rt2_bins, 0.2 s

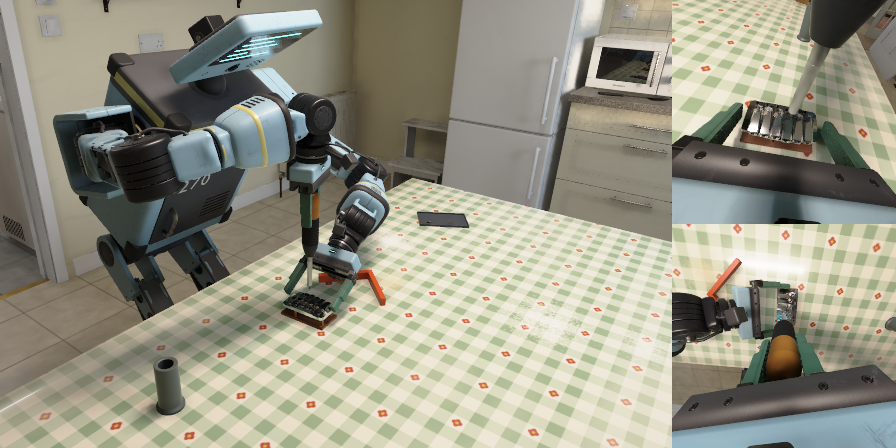R 493 -81 990, -1 0 -100, 33 -94 0, 34. L 496 -78 804, 5 -86 -51, -100 -5 0, 110. Base. Camera 1109 -866 1429, -52 74 -41, 81 59 3

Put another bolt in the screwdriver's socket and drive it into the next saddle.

0 128 123 123 128 128 152 255 128 127 123 128 128 128 1 128 128 128
